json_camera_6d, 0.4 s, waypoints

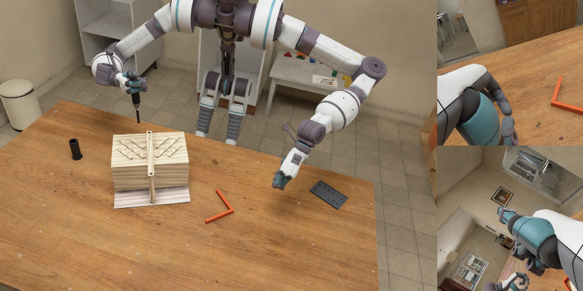R -251 -246 1334, 100 -2 0, 1 63 -77, 0, tips 86 116 98, 32 54 87, 7 46 74. L 226 152 1384, -39 66 64, 26 -58 77, 0, tips 24 -47 133, 27 -70 135, 9 -54 92. Base. Camera 1150, 8 -75 -65
{"right": {"position": [-0.251, -0.246, 1.334], "rotation": [-0.019, -0.775, -0.632, 0.012, 0.632, -0.775], "gripper": 0.000, "thumb": [0.086, 0.116, 0.098], "index": [0.032, 0.054, 0.087], "middle": [0.007, 0.046, 0.074]}, "left": {"position": [0.226, 0.152, 1.384], "rotation": [-0.883, -0.465, -0.058, 0.257, -0.584, 0.770], "gripper": 0.000, "thumb": [0.024, -0.047, 0.133], "index": [0.027, -0.070, 0.135], "middle": [0.009, -0.054, 0.092]}, "base": [0.000, 0.000, 0.000]}

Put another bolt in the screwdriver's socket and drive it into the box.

{"right": {"position": [-0.269, -0.251, 1.338], "rotation": [-0.011, -0.777, -0.629, -0.016, 0.629, -0.777], "gripper": 0.000, "thumb": [0.084, 0.117, 0.099], "index": [0.032, 0.055, 0.082], "middle": [0.007, 0.050, 0.069]}, "left": {"position": [0.241, 0.162, 1.393], "rotation": [-0.949, -0.287, 0.133, 0.288, -0.608, 0.740], "gripper": 0.000, "thumb": [0.024, -0.047, 0.133], "index": [0.027, -0.070, 0.135], "middle": [0.009, -0.054, 0.093]}, "base": [0.000, 0.000, 0.000]}
